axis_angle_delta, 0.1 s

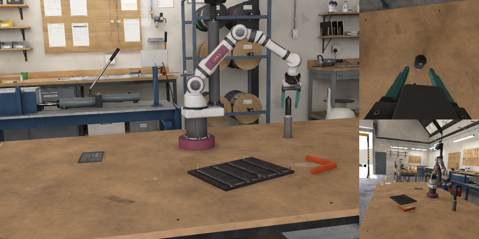R -13 469 165, -40 12 -91, 27 96 0, 54. Camera 1698 -378 447, -97 17 -18, 18 98 -3

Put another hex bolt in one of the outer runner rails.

position: 0.9 -0.3 1.1; rotation: -0.83 -0.32 0.45 0.3
